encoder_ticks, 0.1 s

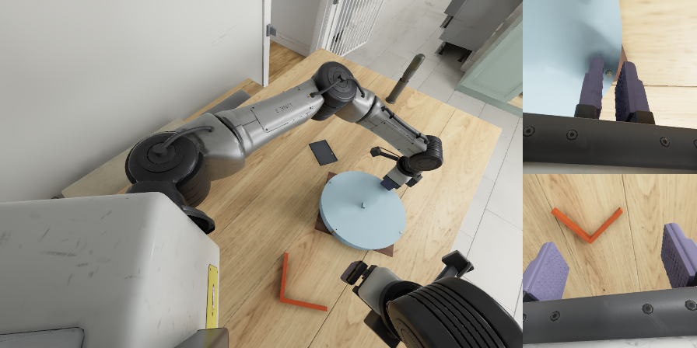R joints 84 14 -78 123 81 -98 67, 362 38 274, 13 11 -98, 64 -77 0, 94. L joints 85 39 -112 66 97 -66 150, 629 345 67, 0 0 -100, 83 56 0, 16. Torso joints 549. Base. Camera 165 66 681, 4 49 -87, 100 -8 0
3004,2204,1163,3442,2974,930,2807,94,3018,2492,777,2796,3153,1295,3752,16,549,0,0,2048

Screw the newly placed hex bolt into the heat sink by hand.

3004,2204,1163,3442,2974,930,2807,94,3018,2493,777,2796,3152,1296,3752,0,549,0,0,2048
